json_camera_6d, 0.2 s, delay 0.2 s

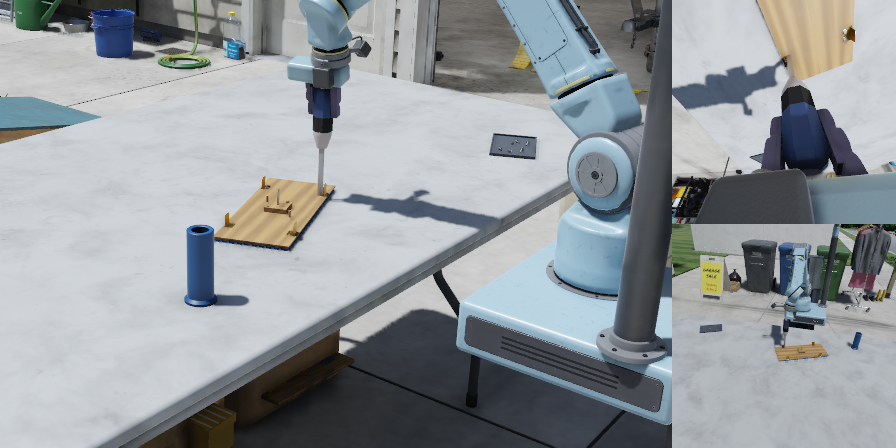R -6 -202 1876, 3 86 52, -91 -19 37, 33. Base. Camera 680, 4 -93 -37
{"arm": {"position": [-0.006, -0.202, 1.876], "rotation": [-0.415, 0.480, -0.773, -0.910, -0.191, 0.369], "gripper": 0.033}, "base": [0.000, 0.000, 0.000]}

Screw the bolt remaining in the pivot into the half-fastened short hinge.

{"arm": {"position": [-0.008, -0.230, 1.863], "rotation": [-0.437, 0.474, -0.765, -0.899, -0.197, 0.392], "gripper": 0.000}, "base": [0.000, 0.000, 0.000]}
